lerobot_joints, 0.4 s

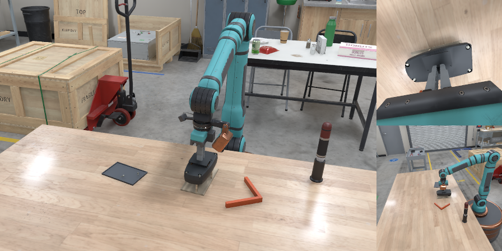R joints 5 -8 118 -2 71 -87, 544 -47 103, -4 -3 -100, -99 11 3, 7. Camera 1648 191 787, -87 -23 -44, -26 97 1
{"j1.pos": 4.6, "j2.pos": -8.2, "j3.pos": 118.5, "j4.pos": -2.2, "j5.pos": 71.4, "j6.pos": -87.4, "grip.pos": 6}

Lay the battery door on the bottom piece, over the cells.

{"j1.pos": 4.6, "j2.pos": -7.8, "j3.pos": 119.3, "j4.pos": -2.2, "j5.pos": 70.2, "j6.pos": -87.3, "grip.pos": 0}
